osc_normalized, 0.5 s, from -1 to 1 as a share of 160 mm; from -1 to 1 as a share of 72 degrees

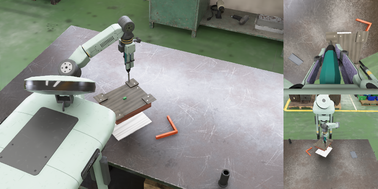R 742 21 339, 0 0 -100, -54 -84 0, 27. Base. Camera -530 -610 1448, 67 29 -69, 39 -92 -1

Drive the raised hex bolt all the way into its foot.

[0.002, 0.000, 0.000, -0.002, -0.002, 0.063, 1.00, 0.000, 0.000, 0.000]
